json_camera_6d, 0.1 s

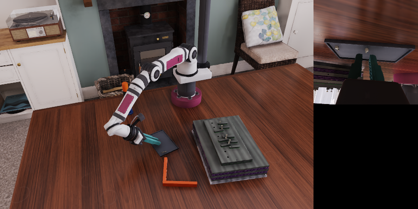R -1 168 1154, 70 32 64, -44 -51 74, 12. Camera 1604, -5 -81 -59
{"arm": {"position": [-0.001, 0.168, 1.154], "rotation": [-0.560, 0.801, 0.214, -0.443, -0.507, 0.740], "gripper": 0.012}}

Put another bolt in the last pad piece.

{"arm": {"position": [-0.001, 0.174, 1.159], "rotation": [-0.563, 0.797, 0.217, -0.435, -0.510, 0.742], "gripper": 0.012}}
